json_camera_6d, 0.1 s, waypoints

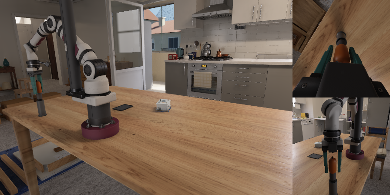R -625 -38 1122, 3 97 25, 9 -25 96, 44. Camera 372, -3 -97 -25
{"arm": {"position": [-0.625, -0.038, 1.122], "rotation": [-0.995, 0.010, 0.096, 0.090, -0.253, 0.963], "gripper": 0.044}}

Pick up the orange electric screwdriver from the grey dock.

{"arm": {"position": [-0.626, -0.038, 1.122], "rotation": [-0.995, 0.004, 0.097, 0.093, -0.250, 0.964], "gripper": 0.025}}
